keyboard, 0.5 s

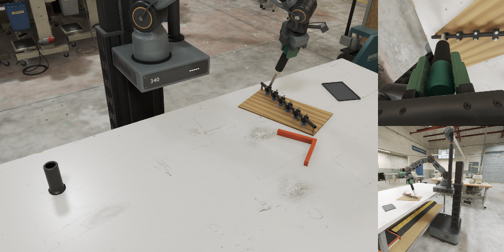R 357 507 1216, 1 91 42, 34 39 -85, 30. Base. Camera 732, 0 57 82, 100 1 0

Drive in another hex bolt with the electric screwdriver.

> a11 r22 w17 k11 l4 x30
